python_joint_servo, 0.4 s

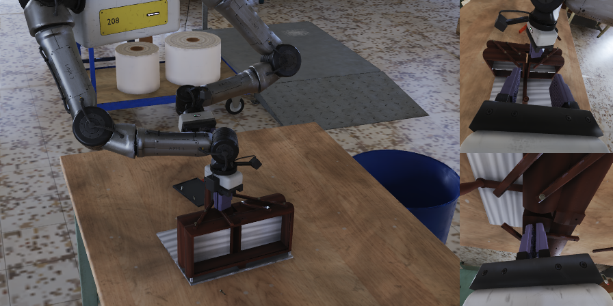R joints 37 3 -64 72 34 -88 139, 468 36 179, -1 0 -100, 99 13 -1, 5. L joints 30 39 -103 125 -49 -80 -86, 309 84 273, 90 -26 -36, -27 -96 0, 54. Torso joints 583. Base. Camera 1778 -905 1174, -71 52 -46, 58 81 2
right.servo_j([0.645, 0.051, -1.117, 1.251, 0.596, -1.541, 2.431])
right.gripper.move(0.005)
left.servo_j([0.517, 0.679, -1.801, 2.190, -0.852, -1.390, -1.492])
left.gripper.move(0.054)
torso.move(0.583)
base.move(0.000, 0.000, 0.000)

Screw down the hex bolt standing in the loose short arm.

right.servo_j([0.755, 0.094, -1.309, 1.255, 0.753, -1.451, 1.674])
right.gripper.move(0.020)
base.move(0.000, 0.000, 0.001)
